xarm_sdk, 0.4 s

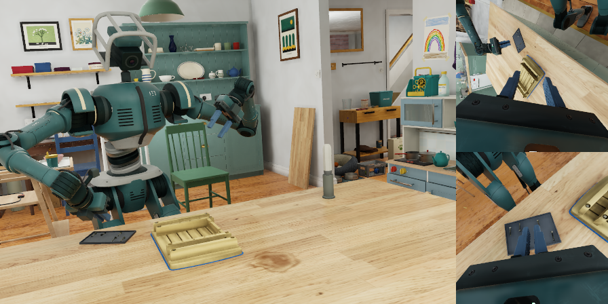R 383 -275 78, -46 58 -67, 76 65 5, 10. L 375 173 290, 0 -70 -71, 0 71 -70, 48. Base. Camera 1581 -668 447, -79 58 -16, 60 80 -8
right.set_servo_cartesian([382.7, -275.0, 78.1, 175.8, -47.7, 133.8])
right.set_gripper_position(77)
left.set_servo_cartesian([374.7, 172.9, 289.9, -135.3, 0.2, -179.9])
left.set_gripper_position(370)
base.move(0.0, 0.0, 0.0)

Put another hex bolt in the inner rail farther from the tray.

right.set_servo_cartesian([359.8, -303.9, 46.6, 179.7, -59.6, 130.1])
